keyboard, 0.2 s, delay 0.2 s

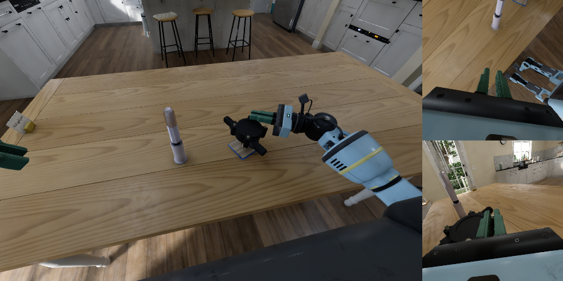R 151 373 429, -94 5 34, 34 -4 94, 8. L -304 205 138, 32 91 28, 67 0 -74, 15. Base. Head -12 50. Camera 1255, 0 77 64, 100 0 0

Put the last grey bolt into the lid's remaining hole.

R> w1 z15
